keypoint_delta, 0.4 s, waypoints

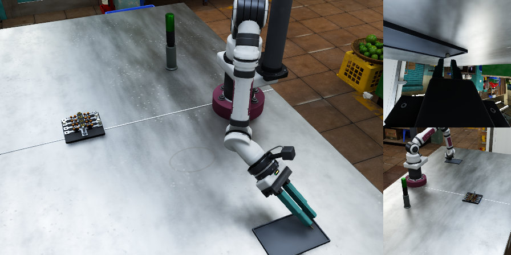R 269 697 528, 66 56 -50, 60 0 80, 16. Camera 728, 0 63 77, 100 0 0

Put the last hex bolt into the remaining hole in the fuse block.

R501513497503500503502500504
